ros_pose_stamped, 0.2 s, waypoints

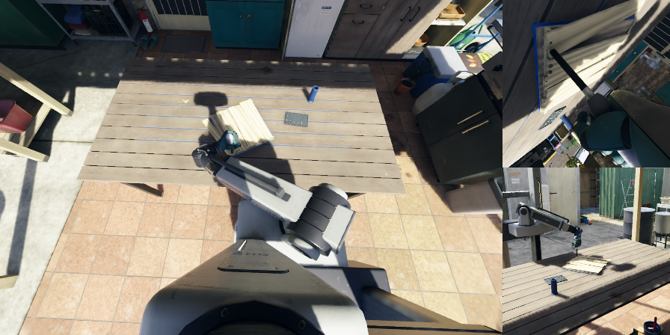R 442 229 141, 17 -98 -11, 92 20 -33, 0, tips 36 65 102, 19 32 74, 5 29 74, -8 26 69, -20 27 69. Base. Camera 9 174 884, 36 1 -93, 3 -100 0
pose: {position: {x: 0.4418, y: 0.2291, z: 0.1413}, orientation: {x: 0.376, y: 0.642, z: -0.509, w: 0.433}}
gripper: {position: 0.0000}
thumb: {thumb_x: 0.0361, thumb_y: 0.0654, thumb_z: 0.1015}
index: {index_x: 0.0185, index_y: 0.0322, index_z: 0.0741}
middle: {middle_x: 0.0053, middle_y: 0.0288, middle_z: 0.0735}
ring: {ring_x: -0.0084, ring_y: 0.0258, ring_z: 0.0692}
little: {little_x: -0.0200, little_y: 0.0273, little_z: 0.0691}
base: {forward: 0.0000, left: 0.0000, turn_left: 0.000}

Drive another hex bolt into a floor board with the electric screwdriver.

pose: {position: {x: 0.4418, y: 0.2283, z: 0.1422}, orientation: {x: 0.372, y: 0.637, z: -0.516, w: 0.434}}
thumb: {thumb_x: 0.0345, thumb_y: 0.0698, thumb_z: 0.0990}
index: {index_x: 0.0190, index_y: 0.0315, index_z: 0.0728}
middle: {middle_x: 0.0054, middle_y: 0.0288, middle_z: 0.0734}
ring: {ring_x: -0.0085, ring_y: 0.0288, ring_z: 0.0523}
little: {little_x: -0.0178, little_y: 0.0283, little_z: 0.0482}
base: {forward: 0.0000, left: -0.0001, turn_left: 0.000}
